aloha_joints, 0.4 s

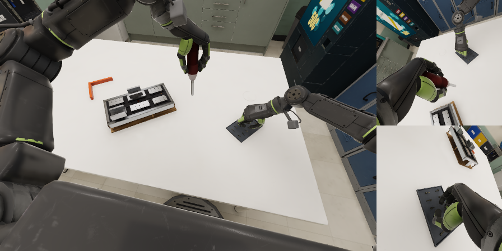R joints 74 45 -92 80 116 -57 -68, 498 -172 20, 1 -1 -100, 0 100 -1, 6, tips 18 32 106, 18 62 108, 6 43 74, -10 40 66, -21 39 59. L joints 95 39 -69 103 90 -79 15, 474 81 303, -2 5 -100, -63 78 5, 27, tips 16 -25 124, 24 -68 125, 6 -67 124, -10 -43 56, -22 -42 51. Torso joints 364. Base. Head 12 56. Camera 93 14 561, 55 12 -83, 21 -98 0
[1.658, 0.677, -1.209, 1.806, 1.566, -1.386, 0.259, 0.28, 0.016, -0.025, 0.124, 0.024, -0.068, 0.125, 0.006, -0.067, 0.124, -0.010, -0.043, 0.056, -0.022, -0.042, 0.051, 1.294, 0.778, -1.603, 1.394, 2.023, -0.993, -1.193, 0.06, 0.018, 0.032, 0.106, 0.018, 0.062, 0.108, 0.006, 0.043, 0.074, -0.010, 0.040, 0.066, -0.021, 0.039, 0.059, 0.364, 0.000, 0.000, 0.000, 0.207, 0.971]

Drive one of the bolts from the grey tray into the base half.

[1.660, 0.677, -1.208, 1.805, 1.567, -1.387, 0.259, 0.13, 0.016, -0.039, 0.120, 0.023, -0.064, 0.124, 0.006, -0.062, 0.122, -0.010, -0.042, 0.056, -0.021, -0.042, 0.051, 1.251, 0.774, -1.593, 1.376, 2.027, -0.988, -1.257, 0.06, 0.018, 0.032, 0.106, 0.018, 0.063, 0.107, 0.006, 0.043, 0.075, -0.010, 0.040, 0.067, -0.021, 0.039, 0.060, 0.364, 0.000, 0.000, 0.000, 0.207, 0.971]
